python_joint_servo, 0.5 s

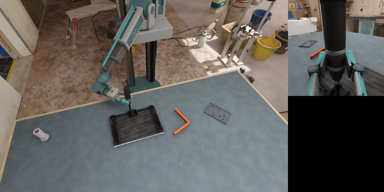R joints 45 64 90 90 92 -94 65, 612 -241 158, 67 74 6, 74 -68 0, 34. Torso joints 690. Base. Camera 1177 -277 909, -59 14 -79, 27 96 -3
arm.servo_j([0.786, 1.125, 0.090, 0.090, 1.601, -1.634, 1.128])
arm.gripper.move(0.034)
torso.move(0.690)
base.move(0.000, 0.000, 0.000)

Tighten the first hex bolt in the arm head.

arm.servo_j([0.788, 1.120, 0.091, 0.091, 1.602, -1.637, 1.122])
arm.gripper.move(0.000)
